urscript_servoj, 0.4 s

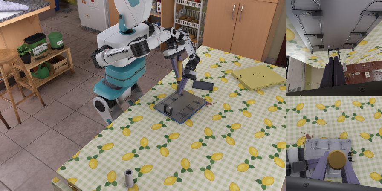R joints 117 0 -95 98 -87 91 -68, 426 47 253, 40 -12 -91, -29 -96 -1, 31. L joints 54 57 -70 109 115 -46 120, 420 64 100, 3 -83 -56, 100 4 0, 2. Torso joints 314. Base. Camera 1045 -1211 1153, -46 65 -61, 82 57 -2
servoj([2.0470, 0.0038, -1.6592, 1.7041, -1.5138, 1.5925, -1.1818]) # right
rq_move(193) # right
servoj([0.9451, 0.9968, -1.2303, 1.8974, 2.0057, -0.8074, 2.1007]) # left
rq_move(252) # left
set_torso([0.314])
set_base([0.000, 0.000, 0.0000])

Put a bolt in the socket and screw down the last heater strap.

servoj([2.0487, 0.0027, -1.6584, 1.7034, -1.5130, 1.5954, -1.1802]) # right
rq_move(254) # right
servoj([0.9427, 0.9960, -1.2304, 1.8952, 2.0060, -0.8070, 2.0976]) # left
rq_move(222) # left
set_base([0.000, 0.000, -0.0003])
